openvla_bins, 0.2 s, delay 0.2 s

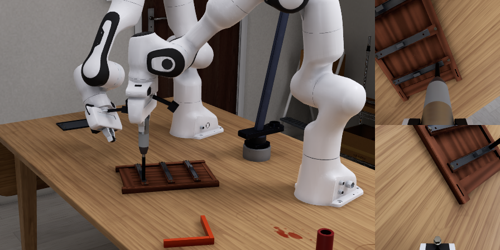R -267 47 2090, 40 89 -21, -31 -9 -95, 2. L -134 1 1839, -1 95 31, -19 30 -94, 32. Camera 774, 2 -95 -31

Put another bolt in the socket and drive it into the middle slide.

140 141 103 136 165 109 0 128 128 128 128 128 128 0
